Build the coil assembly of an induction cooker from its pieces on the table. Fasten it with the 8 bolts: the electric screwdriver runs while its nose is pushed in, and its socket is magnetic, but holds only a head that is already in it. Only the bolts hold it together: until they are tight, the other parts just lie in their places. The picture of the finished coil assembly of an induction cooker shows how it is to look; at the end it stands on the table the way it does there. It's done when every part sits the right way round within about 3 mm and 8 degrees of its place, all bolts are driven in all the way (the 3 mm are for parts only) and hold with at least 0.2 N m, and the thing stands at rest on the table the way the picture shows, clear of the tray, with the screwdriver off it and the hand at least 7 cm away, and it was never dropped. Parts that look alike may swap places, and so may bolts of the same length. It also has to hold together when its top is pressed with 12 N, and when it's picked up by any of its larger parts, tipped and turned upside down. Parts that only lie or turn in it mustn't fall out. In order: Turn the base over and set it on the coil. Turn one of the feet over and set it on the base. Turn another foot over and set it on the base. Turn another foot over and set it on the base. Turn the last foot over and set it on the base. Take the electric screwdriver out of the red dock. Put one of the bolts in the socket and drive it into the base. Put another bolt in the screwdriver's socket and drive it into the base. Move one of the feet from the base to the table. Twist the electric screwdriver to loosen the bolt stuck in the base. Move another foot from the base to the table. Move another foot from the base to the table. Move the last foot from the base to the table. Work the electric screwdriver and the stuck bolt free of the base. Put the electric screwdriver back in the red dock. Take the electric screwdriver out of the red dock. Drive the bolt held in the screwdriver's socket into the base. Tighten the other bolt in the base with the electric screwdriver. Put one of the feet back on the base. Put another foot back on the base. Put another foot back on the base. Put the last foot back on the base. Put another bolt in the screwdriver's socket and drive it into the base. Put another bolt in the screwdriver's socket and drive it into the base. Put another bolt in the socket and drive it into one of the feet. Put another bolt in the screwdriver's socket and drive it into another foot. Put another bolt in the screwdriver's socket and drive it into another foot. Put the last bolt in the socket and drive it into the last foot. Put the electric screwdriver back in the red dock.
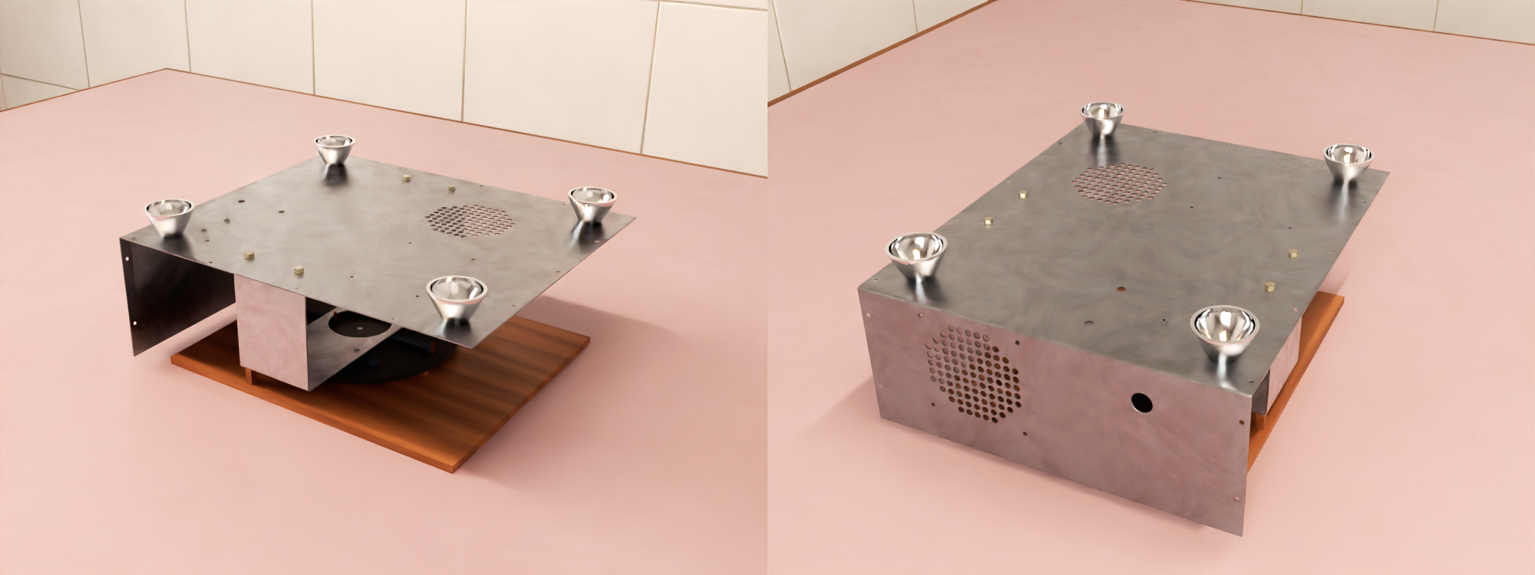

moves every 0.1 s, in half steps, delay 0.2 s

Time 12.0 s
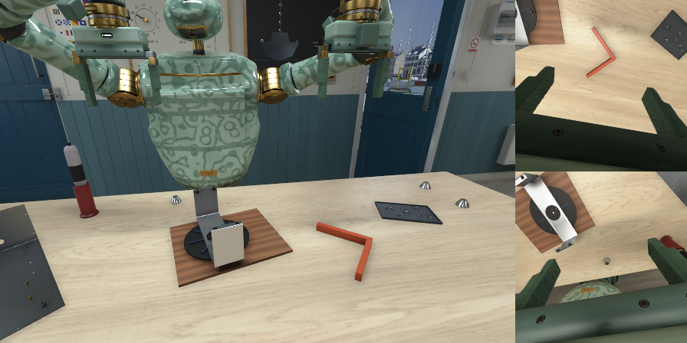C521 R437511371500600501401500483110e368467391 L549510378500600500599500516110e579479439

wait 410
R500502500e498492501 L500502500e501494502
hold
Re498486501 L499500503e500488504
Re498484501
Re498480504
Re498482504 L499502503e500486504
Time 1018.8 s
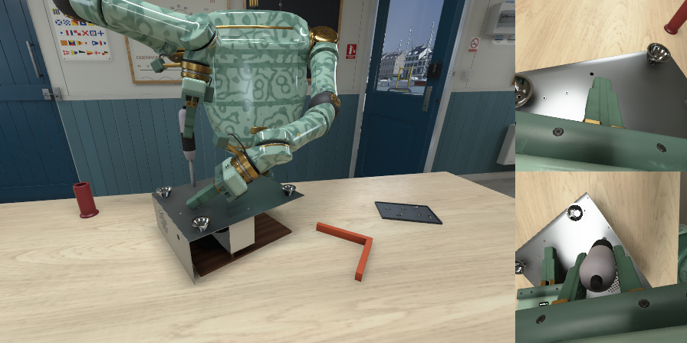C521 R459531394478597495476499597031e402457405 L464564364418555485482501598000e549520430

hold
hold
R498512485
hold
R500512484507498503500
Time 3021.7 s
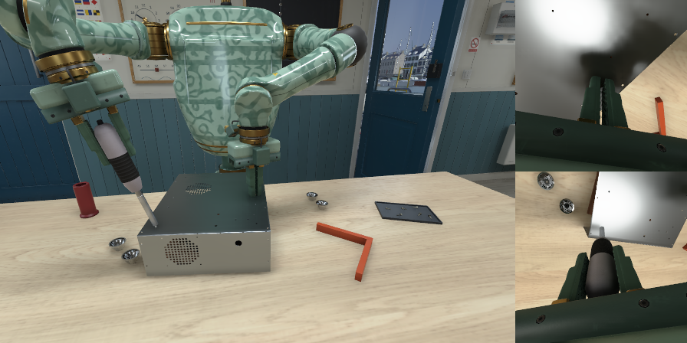C521 R443531346523597511585475546031e386475398 L499565380500600499589500546005e557482414

hold
hold
hold
hold
hold
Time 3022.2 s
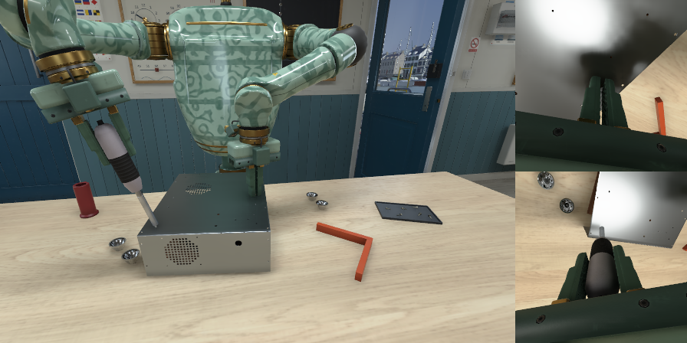C521 R443531347522597511585475547031e387475398 L499565380500600500589500546005e556482414

hold
hold
hold
hold
hold
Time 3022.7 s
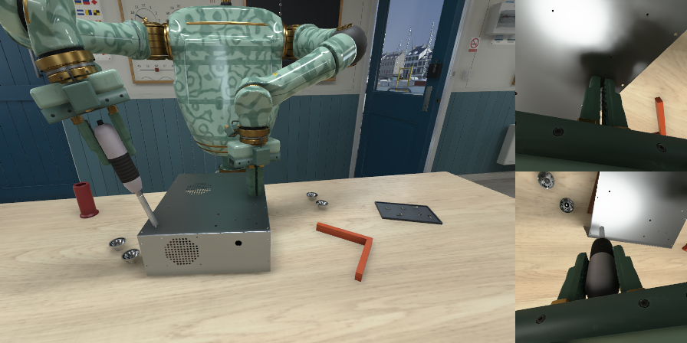C521 R443531346523597510585475547031e386475398 L499565380500600500589500546005e556482414

R503508501
R503506501
R503506501
hold
hold
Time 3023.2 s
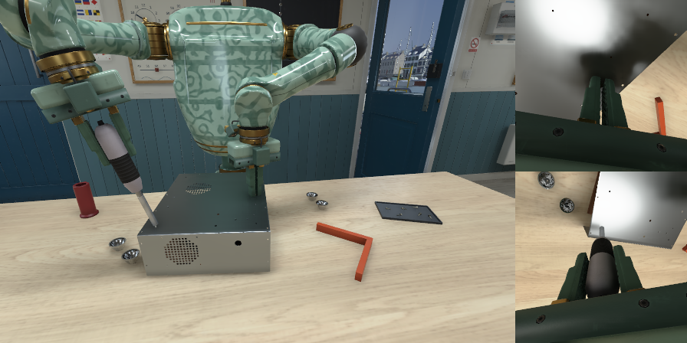C521 R443531347522597510585476547032e387475397 L499565380500600500589500546005e557482414

hold
hold
hold
hold
hold
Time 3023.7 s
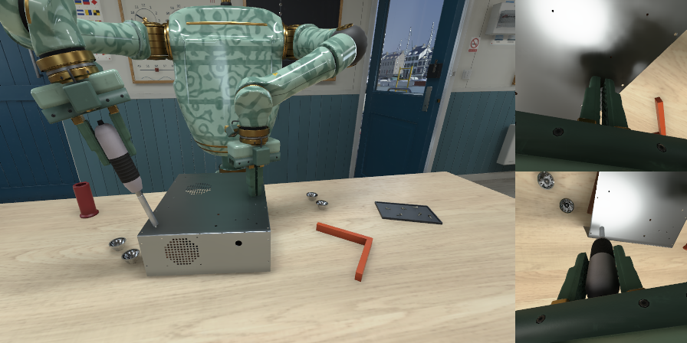C521 R443531346523597510585475546032e386475398 L499565380500600500589500546005e556482414

hold
hold
hold
hold
hold
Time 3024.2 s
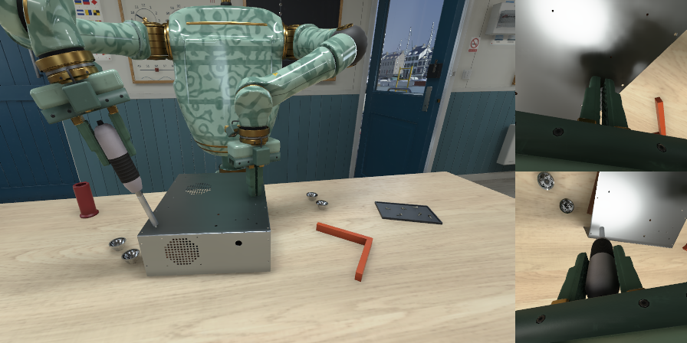C521 R443531346523597511585475546031e386475398 L499565380500600500589500546005e557482414

hold
hold
hold
hold
R503502498502498499500
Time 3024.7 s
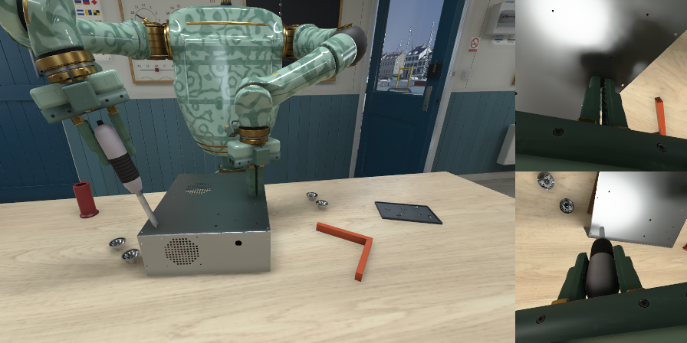C521 R443531346523597511585475546032e387475398 L499565380500600500589500546005e557482414

R500498493501498497500
R499496487504500495500
R499494487508500498500
R499490487509500499500
R500492488509500499500
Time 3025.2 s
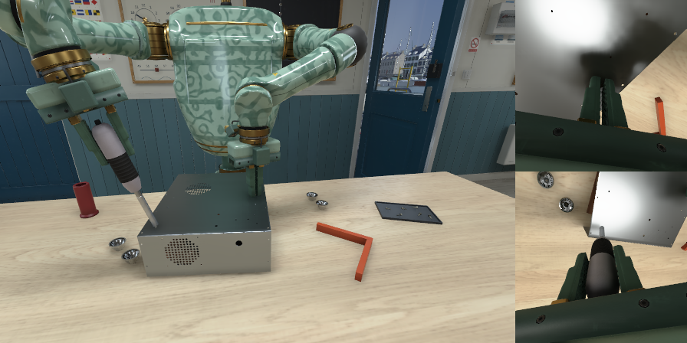C521 R443531345524596512585473546032e389475397 L499565380500600500589500546005e557482414

R498496492
R500498496503500498500
hold
hold
hold
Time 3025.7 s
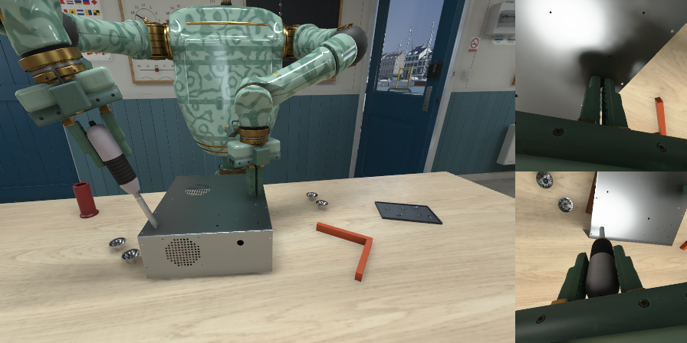C521 R443531343524596516585471545032e392474396 L499565380500600500589500546005e557482414

hold
hold
hold
Re502488499
hold
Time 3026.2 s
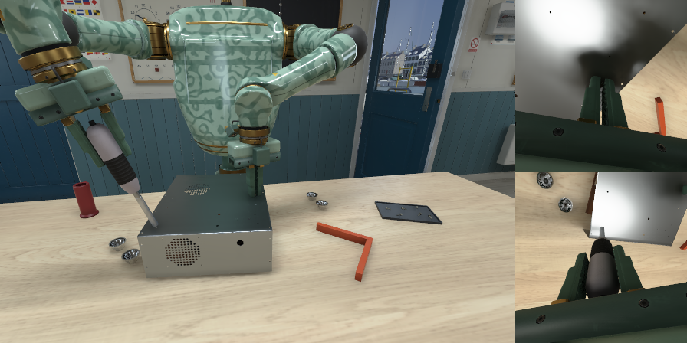C521 R443530343524596516585471545032e392474396 L499565380500600500589500546005e557482414

hold
R497498499
R495500499504500500500
R493498497506500499500
R495498496505500497500
